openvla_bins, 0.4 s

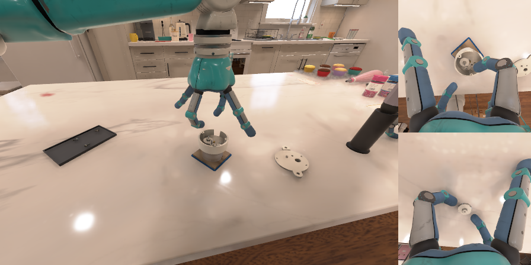R 612 23 426, 0 82 57, 91 24 -34, 38, tips 0 -26 111, 96 0 109, 0 25 111, -96 0 108. L 22 -26 313, 1 81 58, 62 -46 64, 44, tips 0 29 111, 94 0 110, 0 -29 112, -92 0 112. Base. Head -5 35. Camera 263, 0 -82 -57

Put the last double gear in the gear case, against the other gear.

128 128 128 128 128 128 52 128 133 128 128 128 128 128 123 128 128 128 128 128 128 128 128 128 128 89 128 128 128 128 128 128 128 128 128 128 128 128 128 128 128 128 128
